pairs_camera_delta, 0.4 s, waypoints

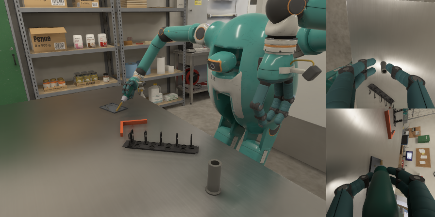R -221 -80 1433, -30 70 -65, -16 -70 -69, 26, tips 0 -22 145, 12 21 146, -12 21 145. L 240 22 538, 2 93 36, -85 20 -48, 22, tips 0 20 145, 12 -19 147, -12 -18 146. Base. Camera 1259, -2 -93 -36

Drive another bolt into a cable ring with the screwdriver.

R: position x=-3 y=+3 z=-5 rotation rx=+0.4 ry=-0.6 rz=+0.3 grip=-15 thumb thumb_x=+0 thumb_y=+26 thumb_z=-12 index index_x=+0 index_y=-20 index_z=-8 middle middle_x=+0 middle_y=-21 middle_z=-7 | L: position x=+0 y=+0 z=+0 rotation rx=-0.2 ry=+0.1 rz=-0.4 grip=+1 thumb thumb_x=+0 thumb_y=-1 thumb_z=+0 index index_x=+0 index_y=+0 index_z=+0 middle middle_x=+0 middle_y=+0 middle_z=+0 | base forward=+0 left=+1 turn_left=+0.0
